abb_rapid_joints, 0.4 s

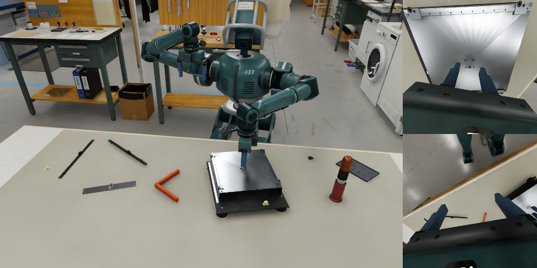R joints 122 42 -72 110 -51 115 -99, 313 -161 334, 0 0 -100, 0 100 0, 110. L joints 109 26 -113 69 -69 84 -37, 569 181 124, 0 0 -100, -97 -25 0, 44. Torso joints 255. Base. Camera 1473 412 822, -77 -35 -53, -41 91 -2
T_ROB_R: MoveAbsJ [121.5,41.8,-72.4,109.6,-51.3,115.2,-99.4], vmax, fine, tool0;
T_ROB_R: g_MoveTo 110.0;
T_ROB_L: MoveAbsJ [109.4,26.1,-113.1,68.7,-68.5,83.9,-37.4], vmax, fine, tool0;
T_ROB_L: g_MoveTo 44.1;
Set_torso [254.9];
Set_base [0.0,0.0,0.0];

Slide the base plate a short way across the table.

T_ROB_L: MoveAbsJ [108.8,26.1,-113.2,68.7,-68.8,83.3,-37.2], vmax, fine, tool0;
